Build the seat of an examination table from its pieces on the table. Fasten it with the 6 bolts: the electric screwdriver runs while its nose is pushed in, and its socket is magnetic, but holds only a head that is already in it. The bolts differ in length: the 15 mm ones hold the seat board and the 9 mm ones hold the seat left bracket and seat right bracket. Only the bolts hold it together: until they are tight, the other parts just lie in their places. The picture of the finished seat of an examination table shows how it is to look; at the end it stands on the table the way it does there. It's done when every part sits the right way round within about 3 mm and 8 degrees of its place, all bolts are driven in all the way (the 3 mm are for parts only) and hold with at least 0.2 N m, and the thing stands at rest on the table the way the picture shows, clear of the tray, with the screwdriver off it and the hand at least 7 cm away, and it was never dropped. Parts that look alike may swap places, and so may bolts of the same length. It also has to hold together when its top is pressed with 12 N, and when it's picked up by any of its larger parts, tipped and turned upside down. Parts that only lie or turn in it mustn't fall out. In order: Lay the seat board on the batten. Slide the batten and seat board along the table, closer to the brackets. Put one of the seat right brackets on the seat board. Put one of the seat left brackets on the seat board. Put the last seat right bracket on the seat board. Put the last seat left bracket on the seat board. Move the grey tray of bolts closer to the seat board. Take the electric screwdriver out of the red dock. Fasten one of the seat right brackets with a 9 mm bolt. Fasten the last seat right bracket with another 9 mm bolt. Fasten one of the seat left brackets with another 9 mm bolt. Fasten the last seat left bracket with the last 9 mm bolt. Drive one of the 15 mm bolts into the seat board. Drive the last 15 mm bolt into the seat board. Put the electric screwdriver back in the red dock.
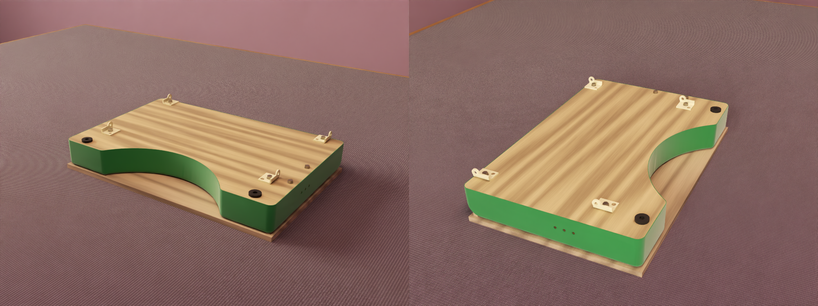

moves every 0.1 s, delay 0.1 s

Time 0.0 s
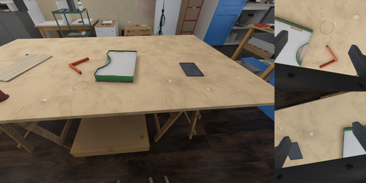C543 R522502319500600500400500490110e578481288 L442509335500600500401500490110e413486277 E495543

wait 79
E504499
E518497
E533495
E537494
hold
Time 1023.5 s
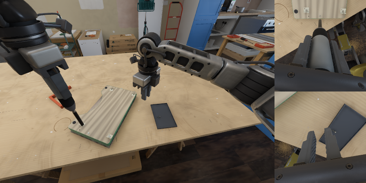C542 R509582332501600500567500575017e572540301 L450549301501600501584500446032e386519278 E504542

R510509497500536500500
R509509497500536500504
R509508497500536500500 L500499500
R509508497500537500490
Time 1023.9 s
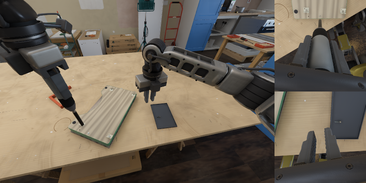C542 R513587331500600500597500523011e577545300 L450549301501600501584500445032e386519278 E504542

R509508497500537500500
R509508497500536500506
R509508498500536500500
R509508498500536500500
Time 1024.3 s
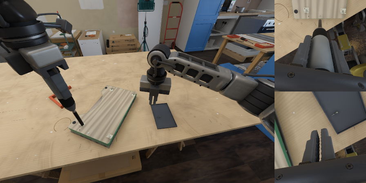C542 R517590330500600500597500476011e579547298 L450549301501600501584500445032e386519278 E504542

R509508498500536500500
R509508497500536500500
R509509497500536500500
R509510498500536500500
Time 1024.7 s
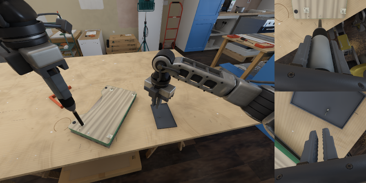C542 R521593329500600500571500429010e583551296 L450549301501600501584500445032e386519278 E504542

R509514498499536500503
R508517497500533500500
R505518497500522500496
R503516499500511500500
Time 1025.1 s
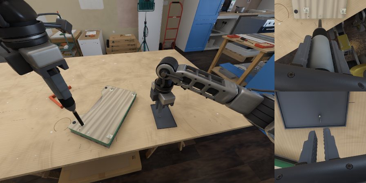C542 R524600328500600500528500404010e586556293 L450549301501600501584500445032e386519278 E504542

R501511500
hold
hold
hold
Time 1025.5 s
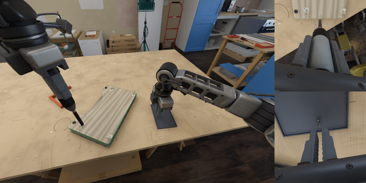C542 R524603328500600500523500403009e586558292 L450549301501600501584500445032e386519278 E504542

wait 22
R500502500
R500507500500501500500
R500512500500502500500
R500515501500503500500
